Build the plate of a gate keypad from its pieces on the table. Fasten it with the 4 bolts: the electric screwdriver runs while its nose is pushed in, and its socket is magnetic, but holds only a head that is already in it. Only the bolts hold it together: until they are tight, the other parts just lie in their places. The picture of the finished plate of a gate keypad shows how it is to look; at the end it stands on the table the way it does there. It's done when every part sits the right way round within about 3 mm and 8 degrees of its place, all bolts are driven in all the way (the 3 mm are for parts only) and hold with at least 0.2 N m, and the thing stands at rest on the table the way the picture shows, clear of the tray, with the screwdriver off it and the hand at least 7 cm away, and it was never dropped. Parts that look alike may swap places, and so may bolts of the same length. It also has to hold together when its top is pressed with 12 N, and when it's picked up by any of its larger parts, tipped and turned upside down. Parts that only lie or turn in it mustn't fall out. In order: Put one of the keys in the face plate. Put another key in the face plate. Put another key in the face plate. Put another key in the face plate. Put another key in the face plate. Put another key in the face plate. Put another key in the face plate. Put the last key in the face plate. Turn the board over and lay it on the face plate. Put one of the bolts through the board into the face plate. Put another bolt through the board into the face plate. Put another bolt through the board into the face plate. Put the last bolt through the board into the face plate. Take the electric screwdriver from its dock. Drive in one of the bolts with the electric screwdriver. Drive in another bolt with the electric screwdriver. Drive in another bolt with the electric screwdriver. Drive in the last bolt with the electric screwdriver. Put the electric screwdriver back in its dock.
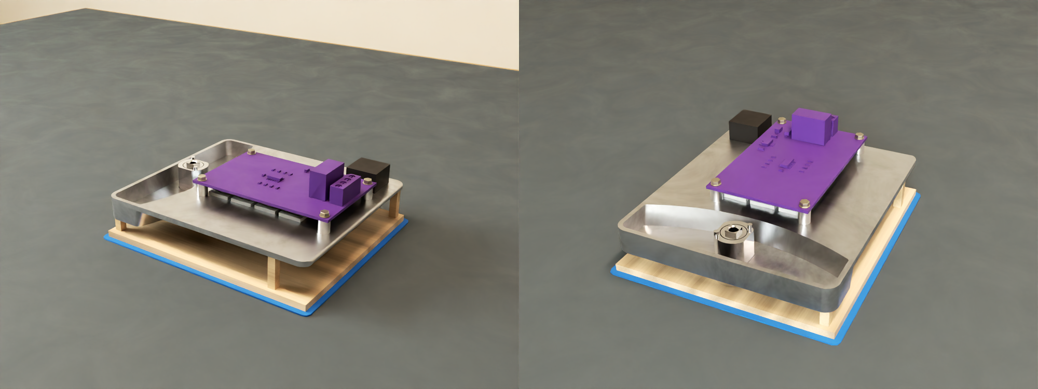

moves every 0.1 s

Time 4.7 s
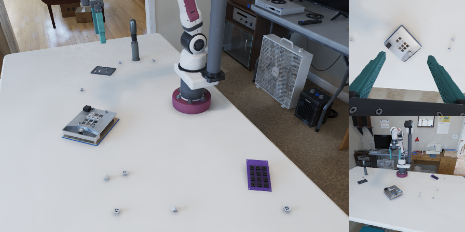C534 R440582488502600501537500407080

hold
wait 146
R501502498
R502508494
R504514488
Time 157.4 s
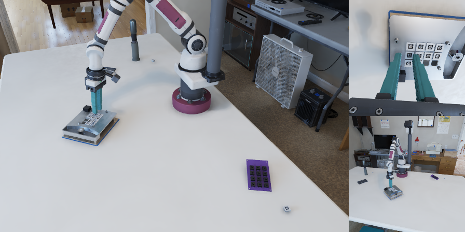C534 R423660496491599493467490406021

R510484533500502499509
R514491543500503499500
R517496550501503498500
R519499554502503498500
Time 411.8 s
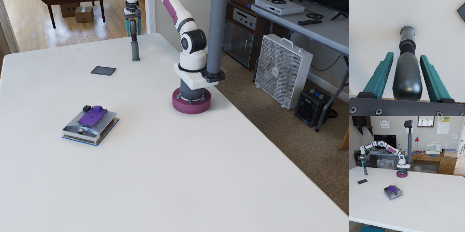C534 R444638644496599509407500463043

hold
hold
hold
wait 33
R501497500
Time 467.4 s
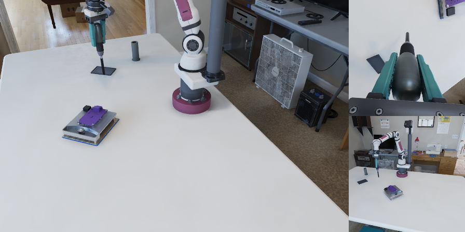C534 R423610546492600505431498428036

R512499554502508500500
R511498553502508499500
R511496554501508499500
R513495556501508500500
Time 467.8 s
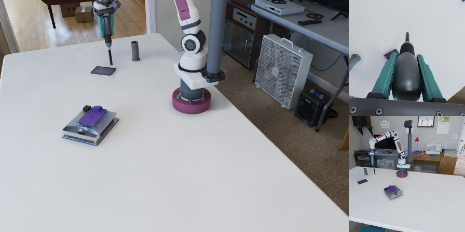C534 R427609568493600506424499436036

R514495557501508500500
R513496557501508500500
R512497555501508499500
R511498554502508499500
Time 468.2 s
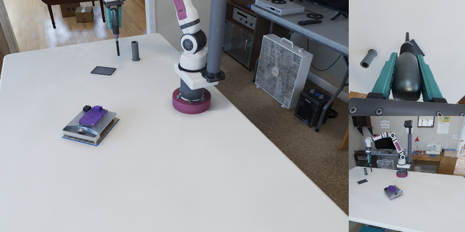C534 R432608590495600507417499444036

R512498553502507500500
R513498553501507500500
R513497554501507500500
R512497554501507500500
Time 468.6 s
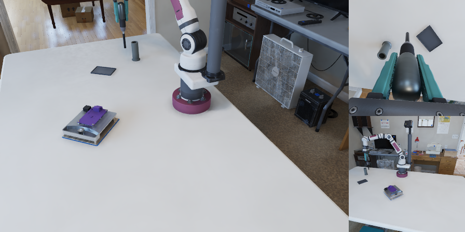C534 R437607612495600508412500453036

R512498555501506500500
R511499555501506500500
R510500553501505500500
R510501550501505500500
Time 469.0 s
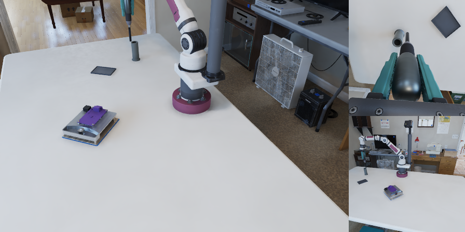C534 R442607633496600508408500460036

R509508542
R508515533502502500500
R505522519
R503525508501501500500
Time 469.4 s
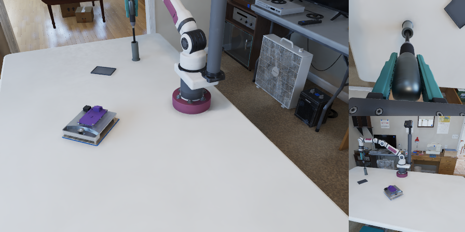C534 R444614644496600509407500462036

R501530501
R500534499
R499536499
R498535499
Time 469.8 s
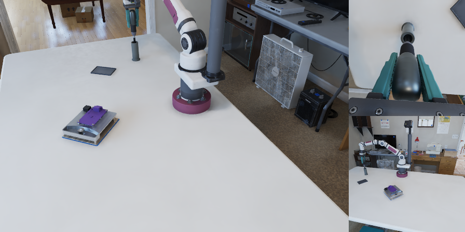C534 R444628644496599509407500463036

R498530500
R499525501
R500519500
R501512499
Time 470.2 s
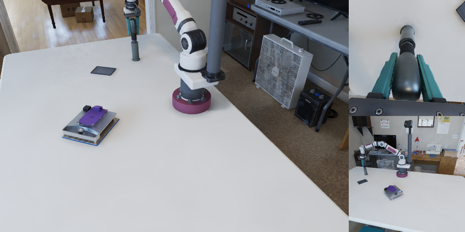C534 R444637644497600509407500463036

R500506500
hold
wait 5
R499502501501500501520
hold
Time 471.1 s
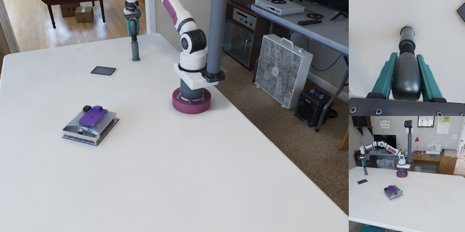C534 R444638644497600509407500463041

hold
R500500500500500500500
R500498500
R501491499
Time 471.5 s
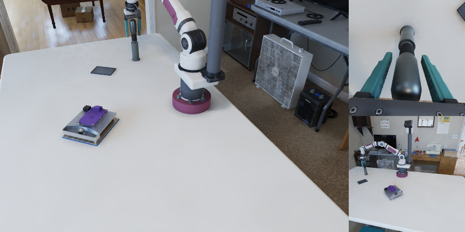C534 R444638644496599509407500463056

R502483498
R503474497
R503468496
R502461495
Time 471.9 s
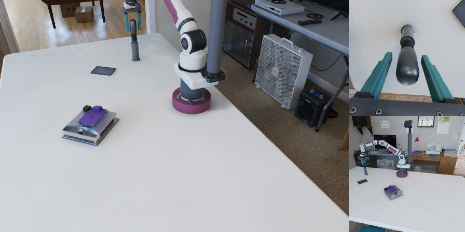C534 R445629643496599510407500463056

R501459494
R500463495
R501469496
R501478497
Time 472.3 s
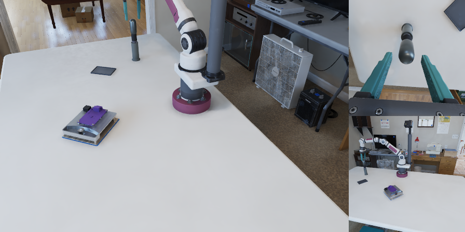C534 R445614641496599510407500463056

R500485499
R499492500
hold
hold
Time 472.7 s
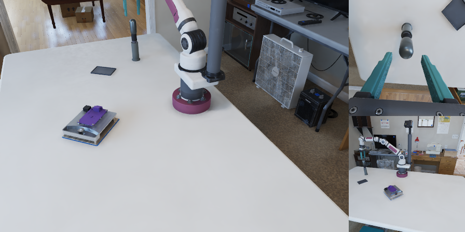C534 R445609640496599509407500463056

hold
hold
hold
hold
